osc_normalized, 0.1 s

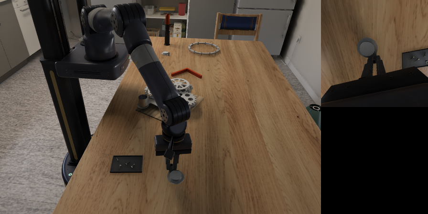R 449 -507 821, -1 0 -100, -97 -23 1, 13. Base. Camera 473 -1048 1439, -9 81 -57, 99 12 1

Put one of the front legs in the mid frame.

[-0.005, 0.118, 0.036, -0.014, 0.007, -0.093, 1.00, 0.000, 0.000, 0.000]
